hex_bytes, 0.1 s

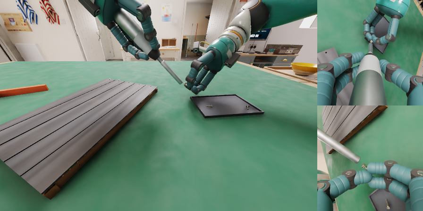R 79 115 262, -66 66 -36, 39 71 58, 0, tips 0 -6 128, 12 4 129, -12 4 130. L -22 20 270, 69 72 -4, 49 -51 -71, 19, tips 0 20 145, 12 -16 147, -12 -15 146. Base. Camera 156, 0 54 84, 100 0 0

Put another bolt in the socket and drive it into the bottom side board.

800800800800800800FFF80080080080080080080080080080E80F7FA8067FF748F82800800800800800800800800800800800800
